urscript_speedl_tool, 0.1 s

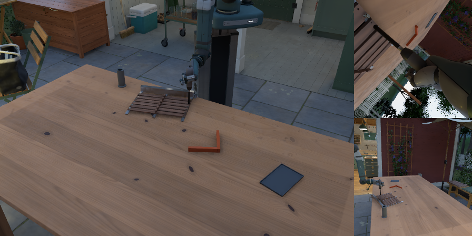R -4 721 1409, -88 12 -45, 47 10 -88, 0, tips 35 63 103, 20 37 70, 5 35 70. Base. Camera 880, -1 55 83, 100 1 0

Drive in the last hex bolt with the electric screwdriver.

speedl(in_tool([0.000, 0.000, 0.000, 0.00, 0.00, 0.00]), a=5)
rq_move(255)
set_thumb([0.000, 0.000, 0.000])
set_index([0.000, 0.000, 0.000])
set_middle([0.000, 0.000, 0.000])
set_base([0.000, 0.000, 0.00])
